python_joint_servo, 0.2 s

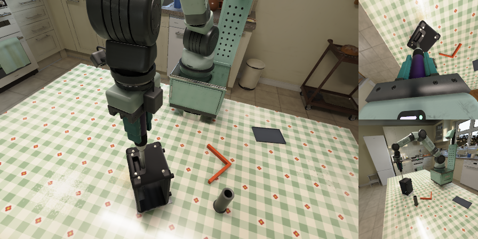R joints 16 33 21 81 -12 68 -76, 536 -53 360, 0 0 -100, -99 14 0, 30. Camera 764 76 651, -70 -14 -70, -28 95 9
arm.servo_j([0.283, 0.571, 0.368, 1.417, -0.207, 1.191, -1.323])
arm.gripper.move(0.030)

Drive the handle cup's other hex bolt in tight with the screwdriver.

arm.servo_j([0.283, 0.572, 0.367, 1.426, -0.208, 1.181, -1.322])
arm.gripper.move(0.000)
